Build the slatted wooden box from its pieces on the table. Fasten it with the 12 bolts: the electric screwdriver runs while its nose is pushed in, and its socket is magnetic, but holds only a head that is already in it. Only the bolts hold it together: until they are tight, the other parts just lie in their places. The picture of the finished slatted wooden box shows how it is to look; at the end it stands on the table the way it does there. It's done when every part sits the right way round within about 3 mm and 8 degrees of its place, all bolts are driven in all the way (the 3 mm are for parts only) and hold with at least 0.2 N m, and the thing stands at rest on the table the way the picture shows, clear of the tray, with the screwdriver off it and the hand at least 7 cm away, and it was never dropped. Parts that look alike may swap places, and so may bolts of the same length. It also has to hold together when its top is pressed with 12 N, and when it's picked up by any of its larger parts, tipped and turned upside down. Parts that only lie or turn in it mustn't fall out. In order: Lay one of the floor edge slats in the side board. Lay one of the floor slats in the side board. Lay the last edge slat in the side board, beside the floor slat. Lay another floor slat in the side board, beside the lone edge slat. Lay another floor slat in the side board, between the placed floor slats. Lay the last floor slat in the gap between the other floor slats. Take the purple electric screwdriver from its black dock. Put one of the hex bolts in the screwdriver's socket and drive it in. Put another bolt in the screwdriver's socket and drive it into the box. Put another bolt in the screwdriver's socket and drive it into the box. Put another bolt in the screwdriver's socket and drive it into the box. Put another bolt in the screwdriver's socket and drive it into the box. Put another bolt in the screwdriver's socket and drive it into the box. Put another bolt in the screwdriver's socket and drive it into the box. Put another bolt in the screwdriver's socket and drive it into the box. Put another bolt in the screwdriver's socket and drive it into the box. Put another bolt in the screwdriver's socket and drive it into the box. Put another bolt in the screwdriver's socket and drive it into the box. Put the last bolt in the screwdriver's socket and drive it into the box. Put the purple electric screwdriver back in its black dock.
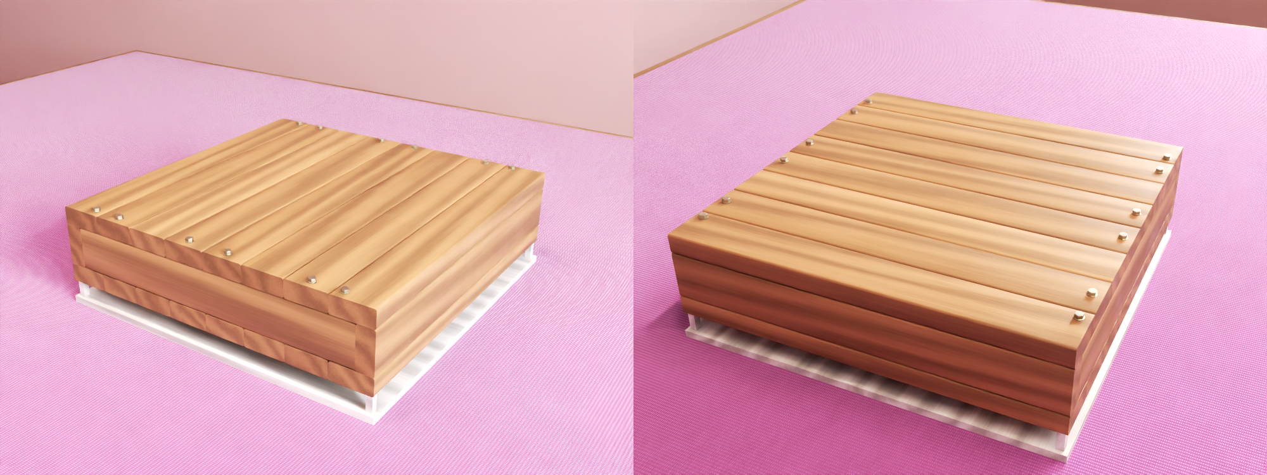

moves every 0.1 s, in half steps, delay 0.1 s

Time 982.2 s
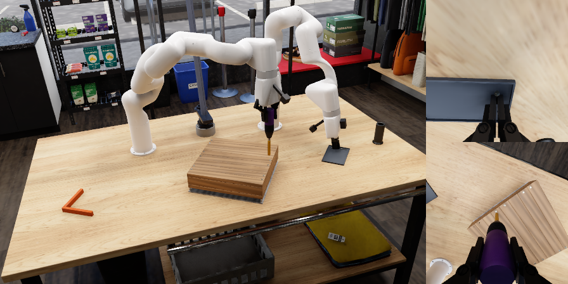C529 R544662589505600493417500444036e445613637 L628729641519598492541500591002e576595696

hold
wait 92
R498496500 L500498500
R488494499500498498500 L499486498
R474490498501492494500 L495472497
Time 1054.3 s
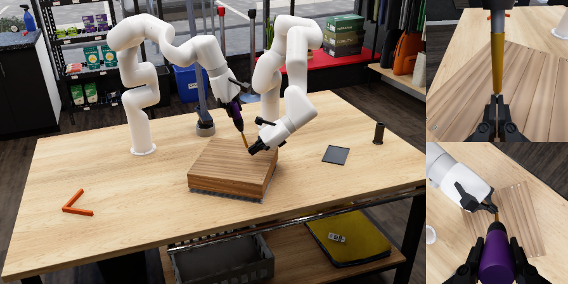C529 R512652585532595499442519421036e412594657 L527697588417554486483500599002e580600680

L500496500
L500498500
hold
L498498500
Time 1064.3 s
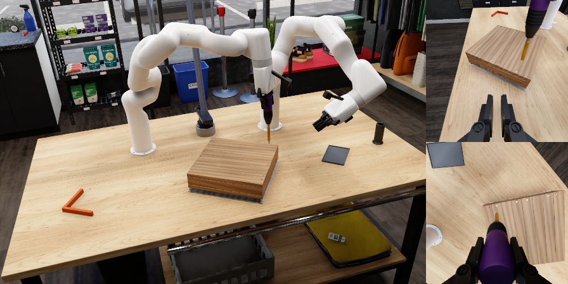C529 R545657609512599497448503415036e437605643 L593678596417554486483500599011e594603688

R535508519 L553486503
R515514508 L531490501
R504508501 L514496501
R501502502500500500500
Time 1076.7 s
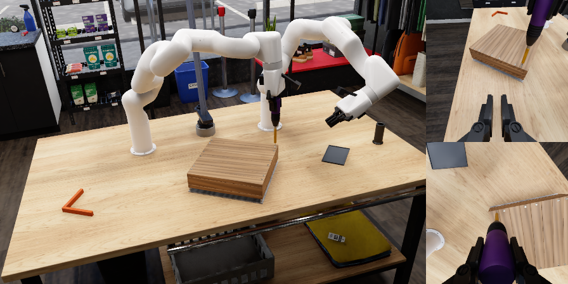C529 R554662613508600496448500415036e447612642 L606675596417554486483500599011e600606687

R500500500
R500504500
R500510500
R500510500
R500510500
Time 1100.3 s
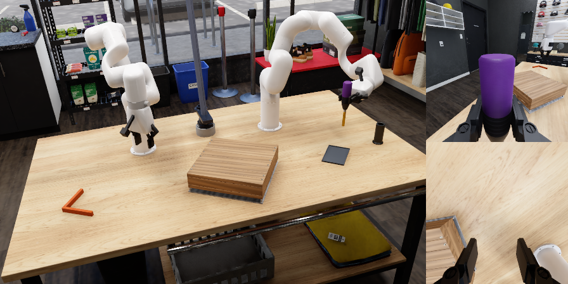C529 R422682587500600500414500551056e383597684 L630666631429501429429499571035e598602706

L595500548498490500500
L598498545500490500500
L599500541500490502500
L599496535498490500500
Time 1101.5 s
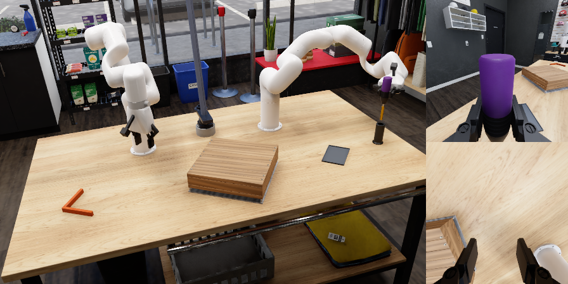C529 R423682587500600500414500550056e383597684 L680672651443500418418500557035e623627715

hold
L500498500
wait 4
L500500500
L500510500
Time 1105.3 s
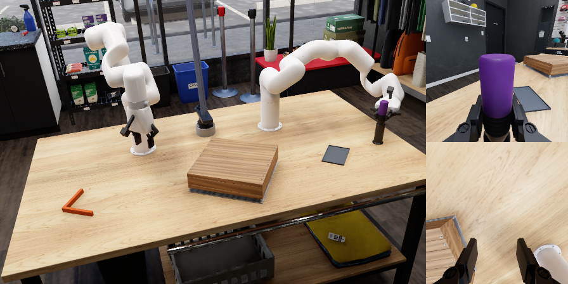C529 R422682587500600500414500550056e383597684 L680699651443500418418500557035e631641715

hold
hold
hold
hold
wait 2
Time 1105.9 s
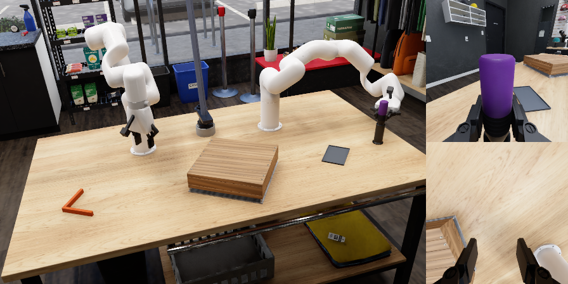C529 R422682587500600500414500550056e383597684 L680699651443500418418500557037e631641714

hold
hold
hold
L506500508
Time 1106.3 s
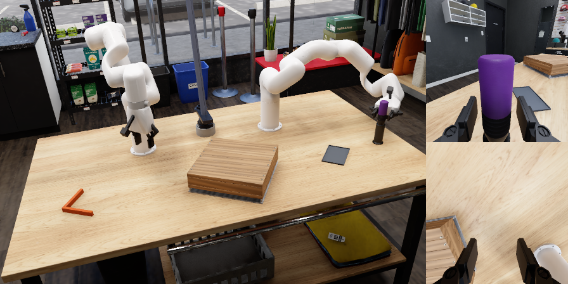C529 R422682587500600500414500550056e383597684 L680699650443500418418500557056e631641714

L516500518
L528500538
L535500552
L535498552
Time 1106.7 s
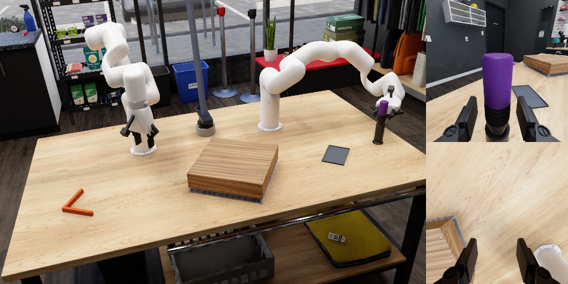C529 R423682587500600500414500550056e383597684 L683699654443500418418500557056e632644716

L527496540
L514498520
L506500510
hold
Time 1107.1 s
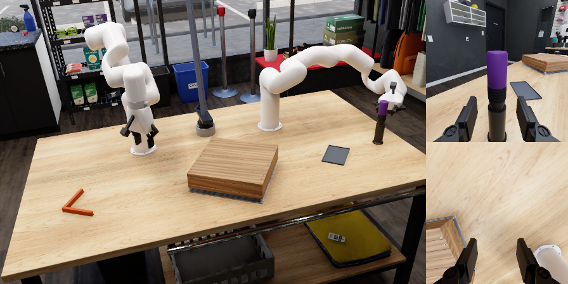C529 R422682587500600500414500551056e383597684 L688699663443500418418500557056e633651719

hold
hold
hold
hold
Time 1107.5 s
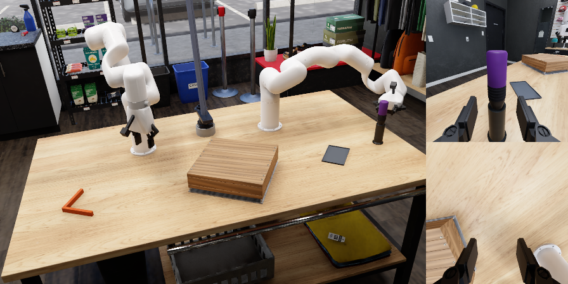C529 R423682587500600500414500550056e383597684 L689699663443500418418500557056e633652719

hold
hold
hold
hold
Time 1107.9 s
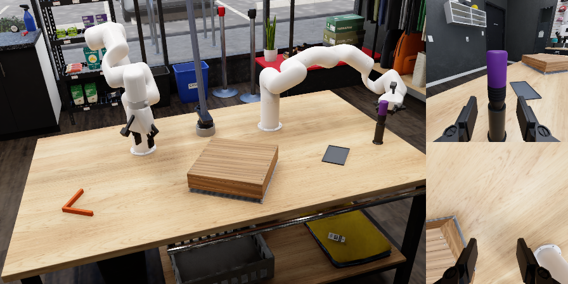C529 R423682587500600500414500550056e383597684 L689699663443500418418500557056e633652719

done
